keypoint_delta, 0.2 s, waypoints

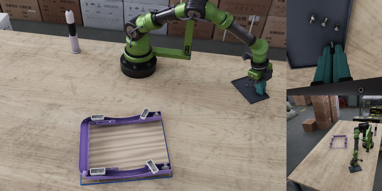R 505 941 960, 26 96 -12, 79 -14 60, 6. Camera 961, 0 71 70, 100 0 0

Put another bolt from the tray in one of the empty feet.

R500500500504499503497500498
